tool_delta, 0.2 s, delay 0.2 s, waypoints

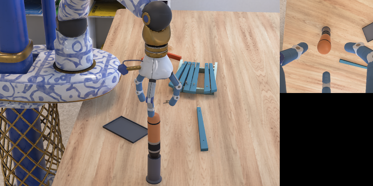R 42 640 1105, 0 100 0, 25 0 97, 80, tips 0 -48 147, 41 24 146, -41 24 147. Base. Camera 903, 0 48 88, 100 0 0

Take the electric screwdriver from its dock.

R500495509500500501501t500500499i500500500m500500500 B500500500
